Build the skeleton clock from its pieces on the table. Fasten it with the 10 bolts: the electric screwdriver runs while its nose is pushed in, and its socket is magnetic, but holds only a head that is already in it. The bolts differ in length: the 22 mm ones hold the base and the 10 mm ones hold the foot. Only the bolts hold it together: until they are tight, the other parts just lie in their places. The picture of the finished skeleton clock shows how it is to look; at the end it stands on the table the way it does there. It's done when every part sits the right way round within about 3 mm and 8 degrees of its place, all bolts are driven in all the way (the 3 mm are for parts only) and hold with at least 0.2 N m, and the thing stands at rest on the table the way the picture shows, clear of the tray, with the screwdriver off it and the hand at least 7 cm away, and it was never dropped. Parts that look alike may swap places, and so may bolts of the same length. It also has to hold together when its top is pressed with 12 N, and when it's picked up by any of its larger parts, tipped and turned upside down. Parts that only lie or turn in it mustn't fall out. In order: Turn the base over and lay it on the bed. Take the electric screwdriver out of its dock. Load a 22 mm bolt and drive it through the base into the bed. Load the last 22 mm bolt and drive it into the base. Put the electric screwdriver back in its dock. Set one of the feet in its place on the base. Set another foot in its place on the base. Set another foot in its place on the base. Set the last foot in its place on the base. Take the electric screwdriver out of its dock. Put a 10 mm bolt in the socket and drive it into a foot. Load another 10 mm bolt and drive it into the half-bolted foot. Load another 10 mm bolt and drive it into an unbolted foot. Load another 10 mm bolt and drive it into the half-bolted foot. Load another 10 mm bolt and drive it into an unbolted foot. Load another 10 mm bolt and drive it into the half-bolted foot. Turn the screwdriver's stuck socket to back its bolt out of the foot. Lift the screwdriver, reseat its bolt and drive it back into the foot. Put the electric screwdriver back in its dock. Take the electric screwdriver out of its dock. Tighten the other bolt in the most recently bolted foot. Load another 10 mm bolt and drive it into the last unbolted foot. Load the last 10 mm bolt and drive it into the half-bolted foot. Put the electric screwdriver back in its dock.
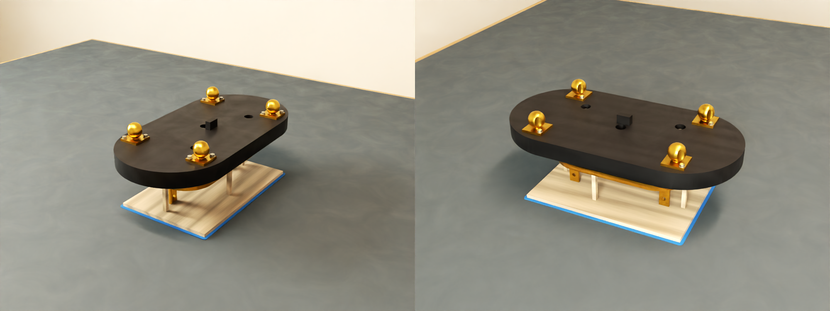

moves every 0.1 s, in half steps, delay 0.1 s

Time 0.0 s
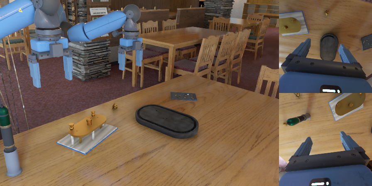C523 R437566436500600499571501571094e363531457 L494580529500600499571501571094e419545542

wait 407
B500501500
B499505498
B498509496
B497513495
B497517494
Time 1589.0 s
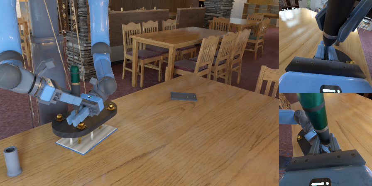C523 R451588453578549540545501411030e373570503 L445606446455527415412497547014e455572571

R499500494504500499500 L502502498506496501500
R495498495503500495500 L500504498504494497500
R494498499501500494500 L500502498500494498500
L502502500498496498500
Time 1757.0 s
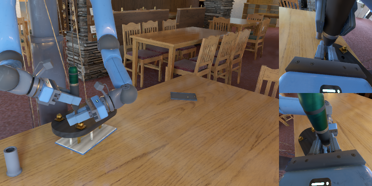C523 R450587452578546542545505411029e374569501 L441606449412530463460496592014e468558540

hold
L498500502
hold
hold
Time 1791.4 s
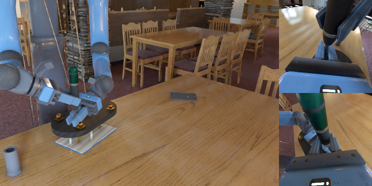C523 R450588453577548542545505411030e374569501 L444606445459530414409496541014e454573573

hold
hold
hold
hold
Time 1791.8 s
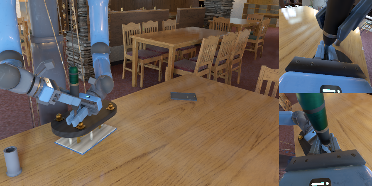C523 R450588452577549542545505411030e374569501 L444606445459530414409495542014e454573572

hold
hold
L504500499498498500515
L504500499498498498505
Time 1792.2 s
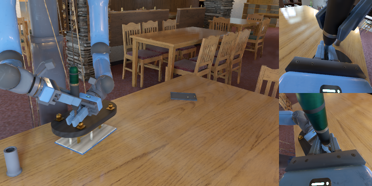C523 R450588452577549542546505411030e374569501 L444606445459530414409495542014e454572572

R502498500 L502500500500506500500
L498500500500520502500
R502496500498500498500 L492498503498532500500
R500496502 L491498505498538500500
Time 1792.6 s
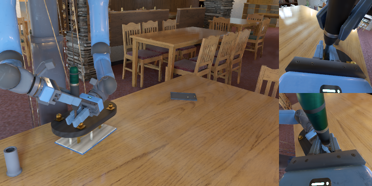C523 R450588452576549542545506411030e374569501 L444606445451529418414495550019e455572570

L491498507500540500500
R500494502497500496500 L491498507500540500500
L493500509500538500500
L494500511500538500500
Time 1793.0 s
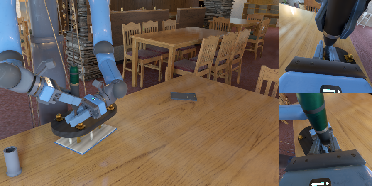C523 R450588453576550542545505411030e374569501 L442606447429528436432496573019e460569559

R500494500497500496500 L494500511500538498500
L496500511500540498500
L495498509502534500500
L497496505502520500500
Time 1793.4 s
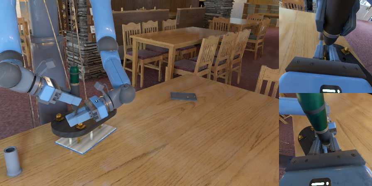C523 R450588453576550542545505411030e374570501 L441606449414528458456497590019e466561545

hold
hold
L500498502500500500481
L500500500
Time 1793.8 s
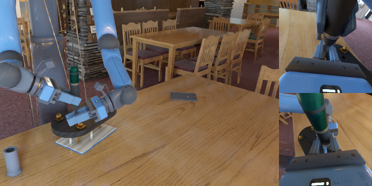C523 R450587453576550541545504411029e374570501 L441606449412529463461496592019e468557539

hold
hold
hold
hold
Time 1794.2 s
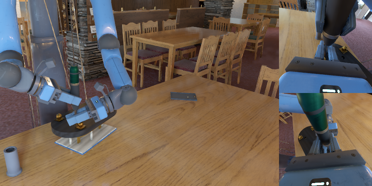C523 R450587453576550541545504411030e374569501 L440606450411529464461496592014e468557540

R500498500
hold
L504498497498498498500
L504498497
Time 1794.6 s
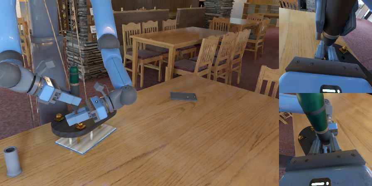C523 R450587453576550541545505411030e374569501 L440606449411529464461496592014e468557539

hold
hold
hold
hold
